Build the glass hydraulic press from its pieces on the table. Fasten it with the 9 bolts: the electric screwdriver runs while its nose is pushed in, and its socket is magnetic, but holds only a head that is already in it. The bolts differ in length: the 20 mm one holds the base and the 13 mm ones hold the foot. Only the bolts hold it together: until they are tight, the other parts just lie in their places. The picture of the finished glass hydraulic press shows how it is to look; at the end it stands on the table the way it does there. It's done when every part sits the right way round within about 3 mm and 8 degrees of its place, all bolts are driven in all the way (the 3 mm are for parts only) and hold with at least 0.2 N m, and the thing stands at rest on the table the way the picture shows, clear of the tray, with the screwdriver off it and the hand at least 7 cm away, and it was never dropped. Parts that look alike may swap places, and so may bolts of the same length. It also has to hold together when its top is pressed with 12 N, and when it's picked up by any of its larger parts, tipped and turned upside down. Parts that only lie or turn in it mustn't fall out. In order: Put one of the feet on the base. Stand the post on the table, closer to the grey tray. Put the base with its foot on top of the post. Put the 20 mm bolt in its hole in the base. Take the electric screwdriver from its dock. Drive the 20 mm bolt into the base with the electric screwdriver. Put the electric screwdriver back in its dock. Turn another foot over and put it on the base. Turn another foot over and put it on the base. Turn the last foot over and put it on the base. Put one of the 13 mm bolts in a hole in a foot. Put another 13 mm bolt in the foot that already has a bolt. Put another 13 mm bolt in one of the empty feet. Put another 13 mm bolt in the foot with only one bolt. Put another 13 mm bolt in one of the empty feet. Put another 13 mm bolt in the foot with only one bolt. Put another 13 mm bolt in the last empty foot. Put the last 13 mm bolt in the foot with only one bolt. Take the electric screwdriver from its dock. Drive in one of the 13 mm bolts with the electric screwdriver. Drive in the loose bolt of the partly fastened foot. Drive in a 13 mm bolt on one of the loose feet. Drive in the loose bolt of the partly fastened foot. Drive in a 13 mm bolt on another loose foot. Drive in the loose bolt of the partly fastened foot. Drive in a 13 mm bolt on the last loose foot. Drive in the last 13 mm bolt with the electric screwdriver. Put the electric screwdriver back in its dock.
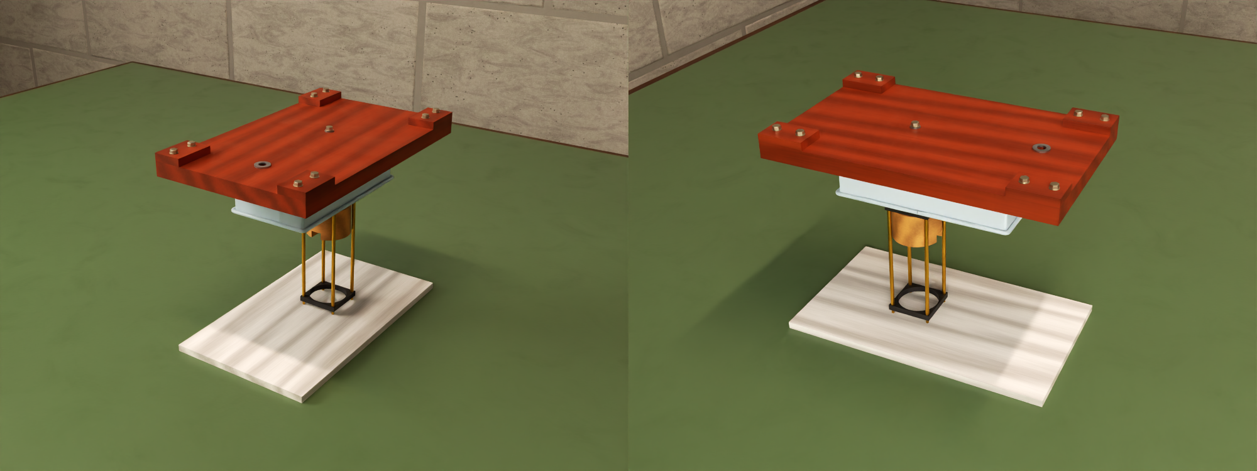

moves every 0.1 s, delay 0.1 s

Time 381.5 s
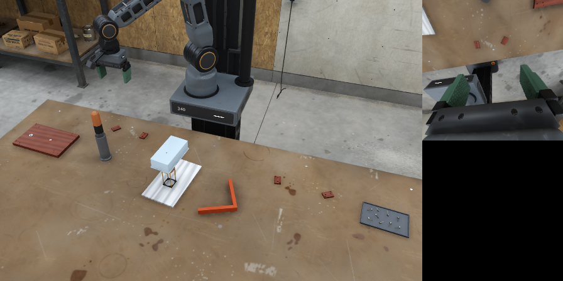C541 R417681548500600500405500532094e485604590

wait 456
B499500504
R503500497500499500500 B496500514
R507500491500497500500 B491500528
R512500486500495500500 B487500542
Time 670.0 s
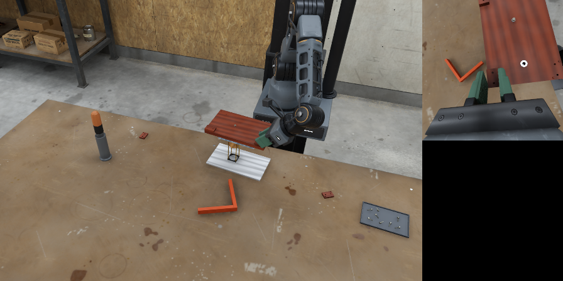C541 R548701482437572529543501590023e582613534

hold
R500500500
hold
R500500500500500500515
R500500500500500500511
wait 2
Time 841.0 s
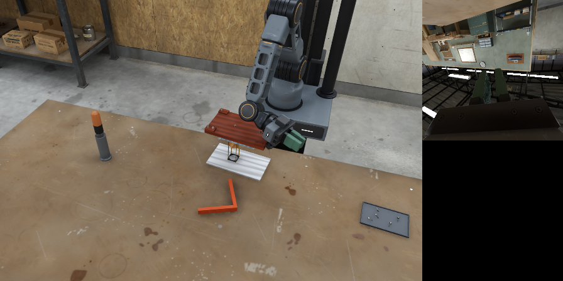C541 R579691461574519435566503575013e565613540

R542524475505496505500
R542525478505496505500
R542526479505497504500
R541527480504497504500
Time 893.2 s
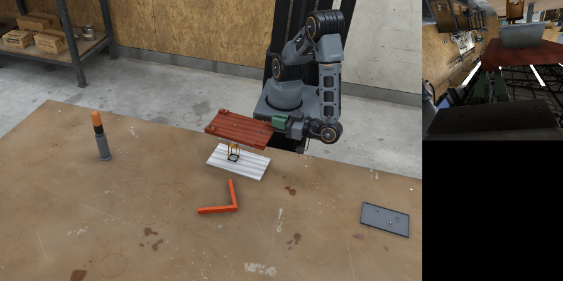C541 R561698507412510547454509412011e595620526

R503492498
R504489498
R506489495500498499500
R511492491500495499500
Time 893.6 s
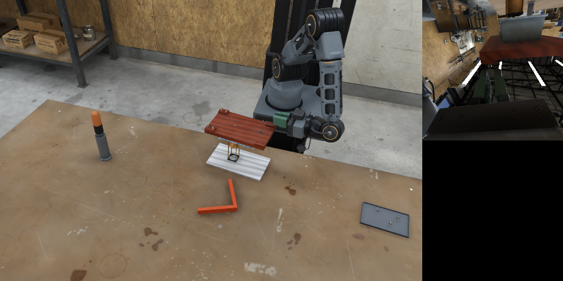C541 R562695507412510547454509412011e595619528

R516497486501492498503
R520501481501489497500
R523505478500487497500
R527508477500485496500
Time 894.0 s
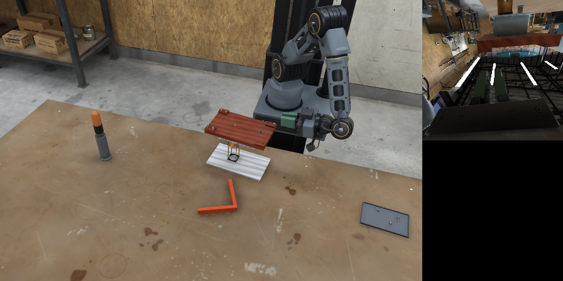C541 R569693501408513537464511407011e599618529

R530509475501483496500
R532510473501482496500
R533512472500482495500
R535514471500482494500
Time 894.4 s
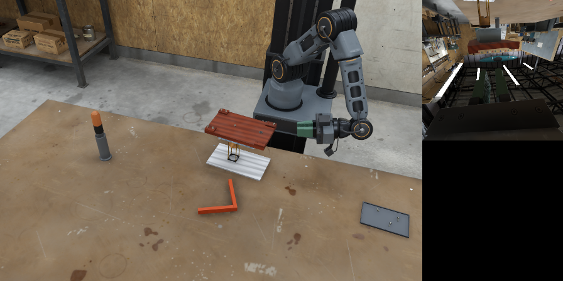C541 R581697490403518514488514402014e607621529

R536515471500482495500
R537515471500481495500
R538516471500481495500
R538517471500481495500
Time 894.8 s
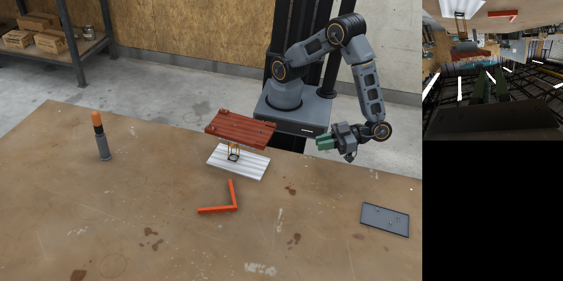C541 R597703478404525488515513402014e615625528

R539517470501481495500
R539517470501481495500
R540518471500481494500
R540519471500481494500
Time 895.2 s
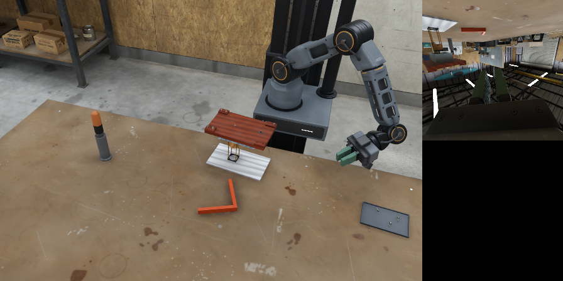C541 R613710465413532463542512410014e622631527

R540518472500481495500
R541519472500481495500
R540519473501481495500
R539519473501481495500
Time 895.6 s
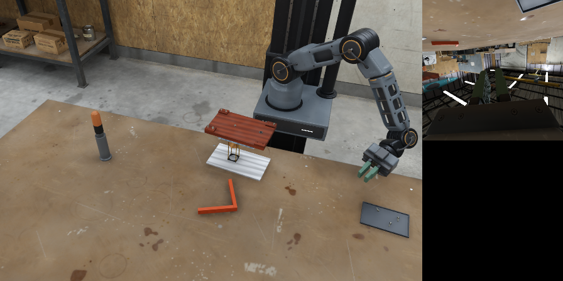C541 R631718453428538442565509425014e628638525

R536518475500482495500
R534519476500483495500
R532519478501484496500
R530518480501485496500
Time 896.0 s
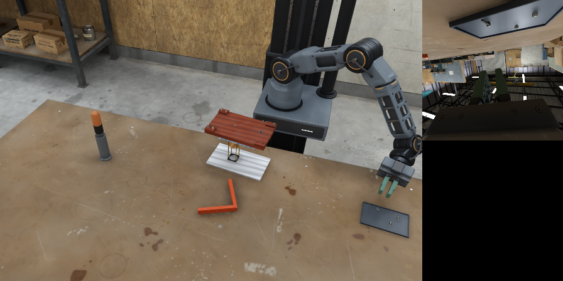C541 R647726442448542426583504444014e632645523

R525518484500487496500
R519517487500490497500
R513517491500493498500
R505516495
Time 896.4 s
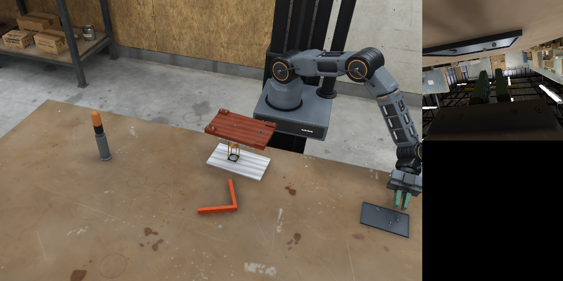C541 R658734435464545418592501461014e634652520

R500514499
R499511500
R500507500
hold
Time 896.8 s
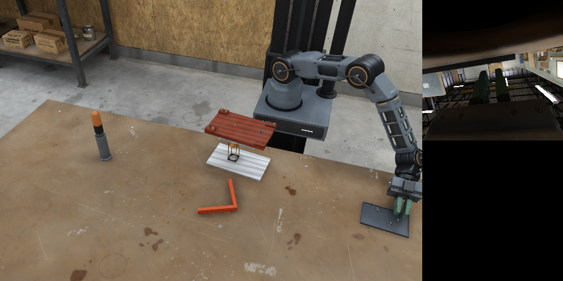C541 R659740434467545417593500463014e635657519

hold
R499500500
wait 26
R500501500
R500504500
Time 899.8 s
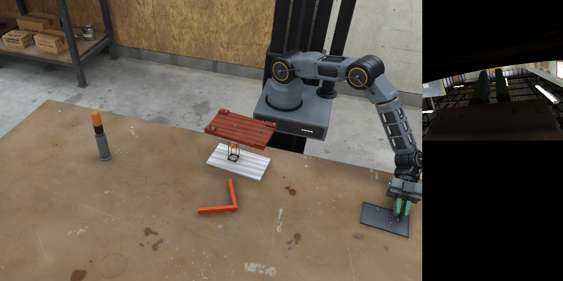C541 R659740434467545417593500463014e635657519

R500506500
R500506500
R500505500
hold
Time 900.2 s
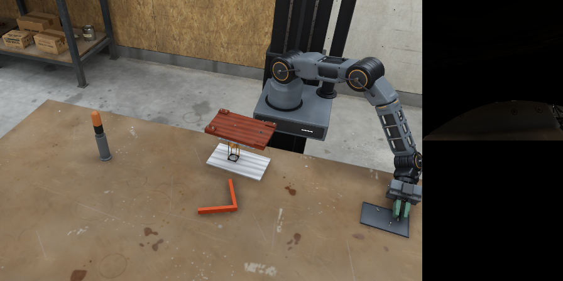C541 R659743434467545417593500463014e636659518

hold
R500500500500499500486
hold
hold
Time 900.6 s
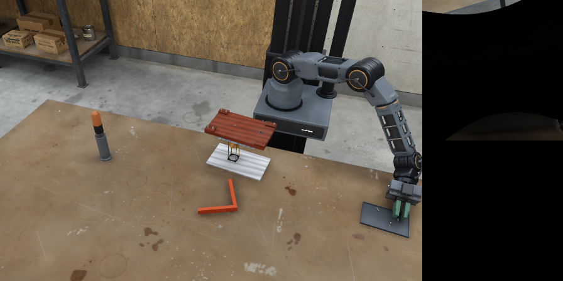C541 R660743434468545417593500464014e636659518

hold
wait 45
R500499500
R500497500
R500494500
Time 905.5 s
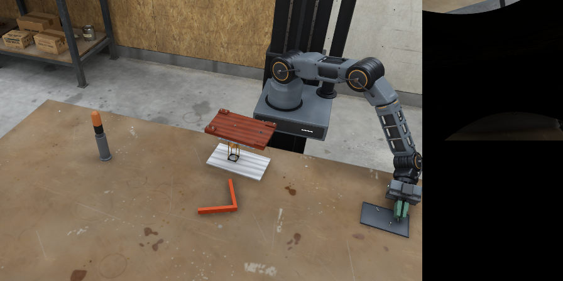C541 R660743434468545417593500464006e636659518

R500491500
R497488502501501499500
R491485504503503498500
R485482507506505496500
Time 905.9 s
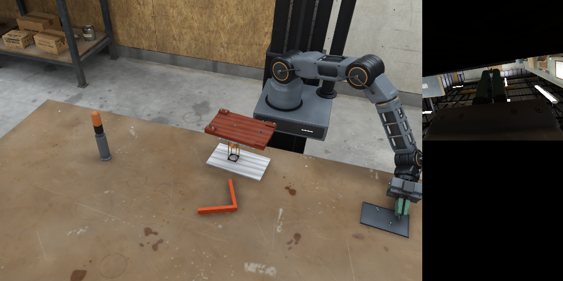C541 R659739434468545417593500464006e635656519

R480480509508506494500
R475479512509508493500
R472479514510509493500
R469478516511510492500
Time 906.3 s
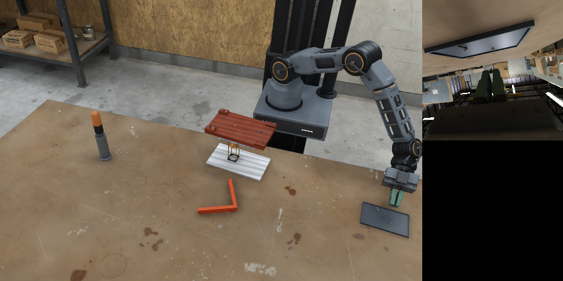C541 R651731438465556425590497456006e629644521

R467478518511510491500
R464478520511511490500
R462478522511511490500
R460478523511512490500
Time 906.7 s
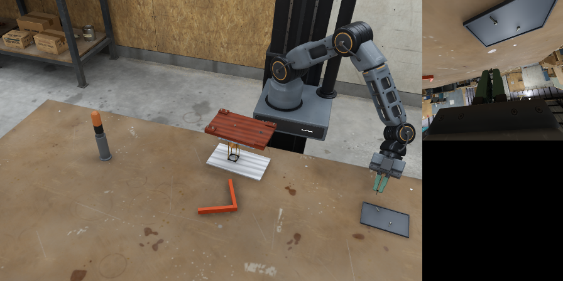C541 R637722446464571440581493442006e618629526

R460478525511512490500
R459478526511512489500
R458479527511512489500
R458480527510512489500
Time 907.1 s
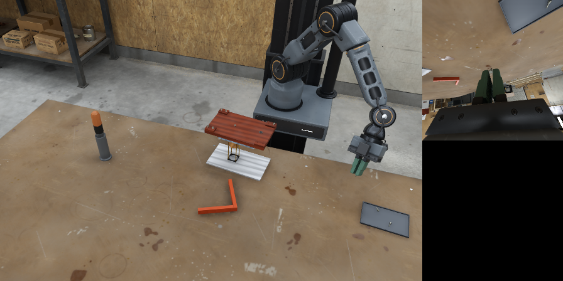C541 R620712456468585458569491428006e605616535

R458481528510512489500
R458482529509512488500
R458483530509512488500
R458484531509512488500
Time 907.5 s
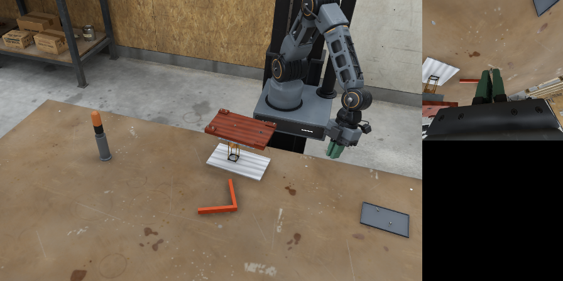C541 R603704468478594475554491417006e593608547

R458485530509511488500
R459485530508511488500
R460486531508511488500
R461488532507510488500
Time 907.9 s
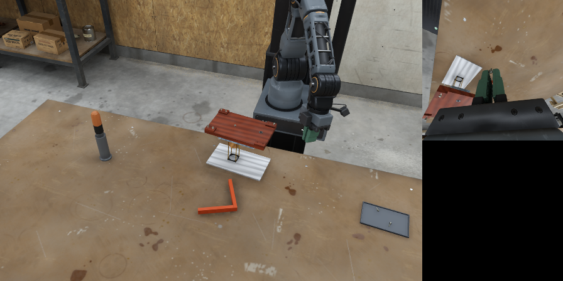C541 R585698481492599489538492408006e585604559

R461490531507510488500
R464492530506509488500
R466494530506509488500
R469497528505508489500
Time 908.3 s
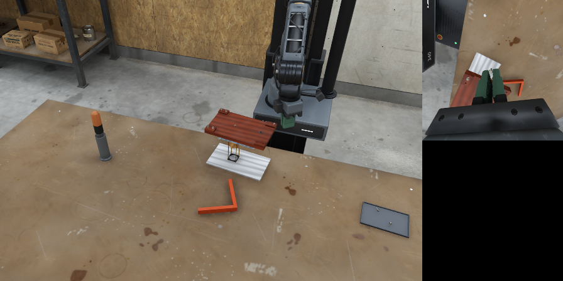C541 R569693495510600497523495403006e583603568

R472501525505507489500
R476505522504506491500
R481510518503505493500
R488513513502503495500
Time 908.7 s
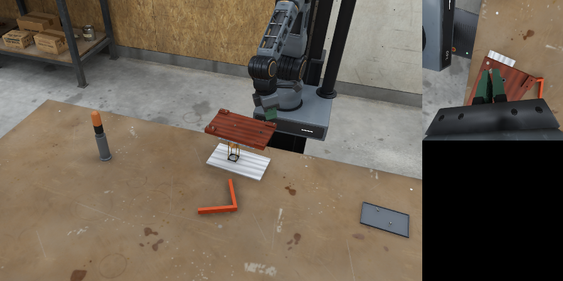C541 R557693505525597501512498401006e581603569

R494514505
R498513501
R500510500
R500506500
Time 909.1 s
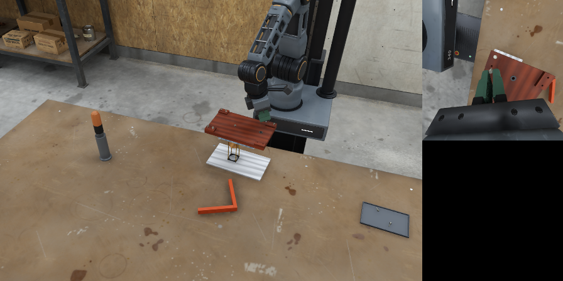C541 R554699509530595502509500400006e579604565

hold
hold
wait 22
R500501500
R500503500
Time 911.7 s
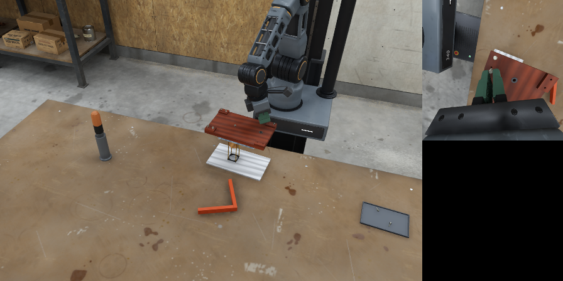C541 R554701509529596502510500400006e578604565

R500505500
R500505500
R500504500
hold
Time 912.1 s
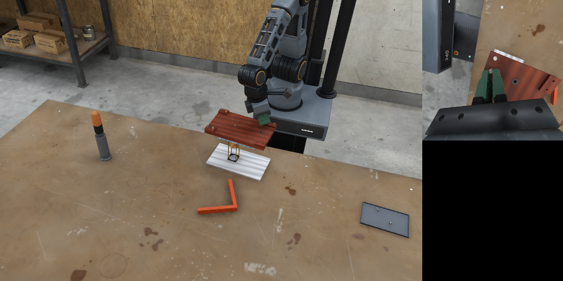C541 R554702509530596502510500400006e578604564

hold
hold
hold
hold
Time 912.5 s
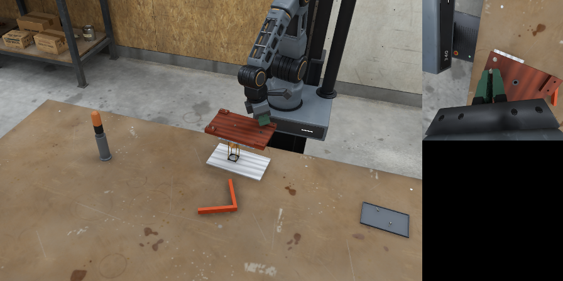C541 R554703509529596502510500400006e577604563

R500502500
R500503500500500500514
R500502500500500500504
hold
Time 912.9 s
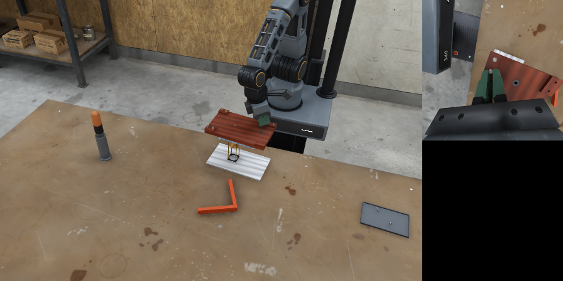C541 R554703509529596502510500400006e577604563

hold
hold
hold
hold
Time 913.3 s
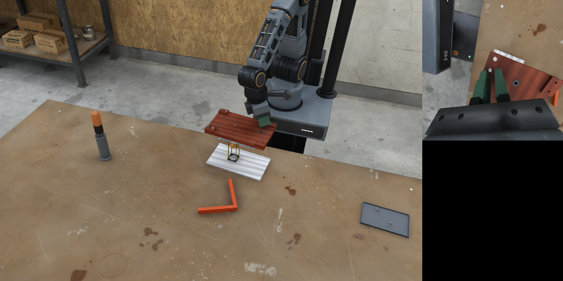C541 R554704509529596502510500400010e577604563

hold
hold
hold
hold
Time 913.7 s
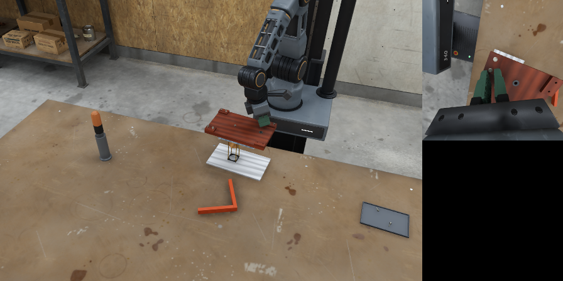C541 R554704509529596502510500400010e577604563

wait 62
R500499500
R500497500
R500493500
R500489500
R502486496500499500500
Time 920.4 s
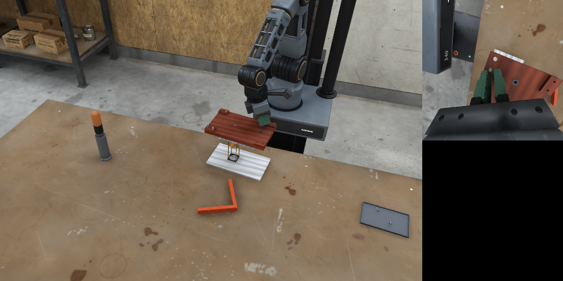C541 R554702509529596502510500400010e578604564

R507485488499496500500
R513487481499492501503
R518492475499489501500
R523499471498487501500
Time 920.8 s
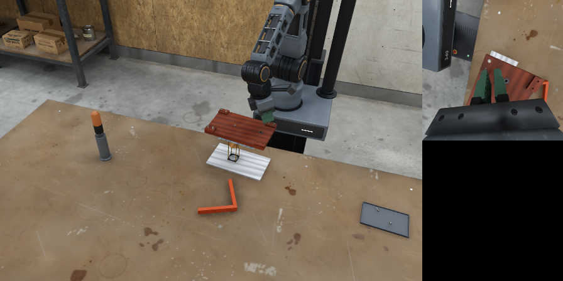C541 R557696504528596503515499401010e579604565

R527505468498486501500
R531509467497485502500
R534511467497484502500
R537513467497483502500
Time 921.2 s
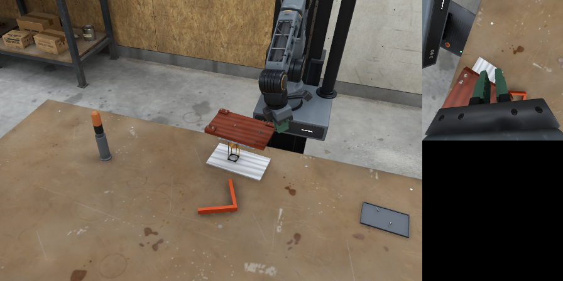C541 R568697491525597506536497407013e578605556

R538516467497483502500
R539518468496483502500
R541518470496482502500
R542518471496482503500
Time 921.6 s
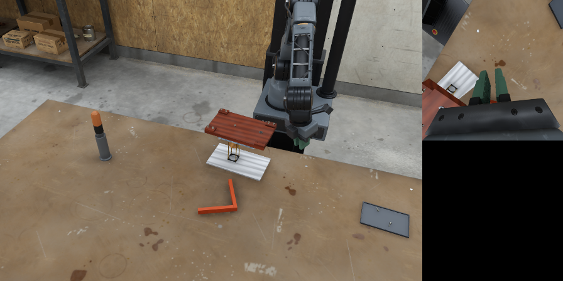C541 R584704477520598508558495419013e581609544

R542519472495482503500
R542520473495482503500
R543521474496482503500
R543522474496482503500
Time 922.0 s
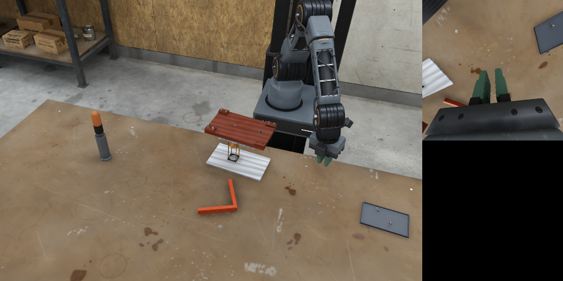C541 R602712465513599507578494437013e588615532

R543523474495482503500
R542523475495483503500
R541522477495483503500
R540522479495484502500
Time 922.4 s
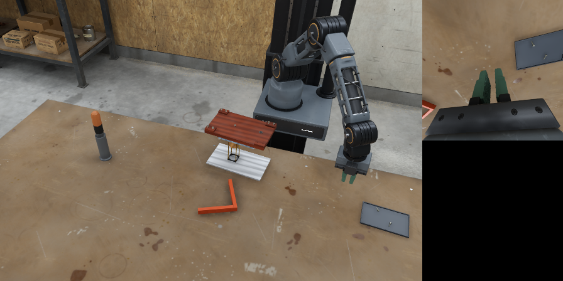C541 R620721454506600504591496460013e598625521

R538523480496485502500
R535524481496486502500
R532523483496487503500
R527522485496488502500
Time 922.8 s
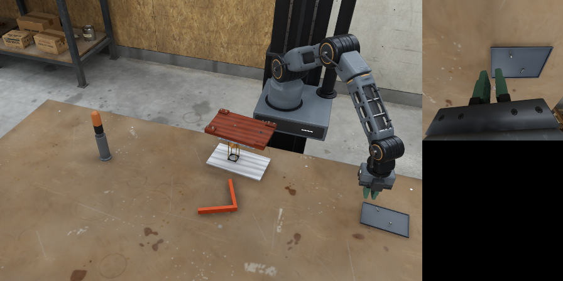C541 R637731446502600499598498481013e608637513

R522521488497490501500
R514520491497494501500
R506517496
R501515499
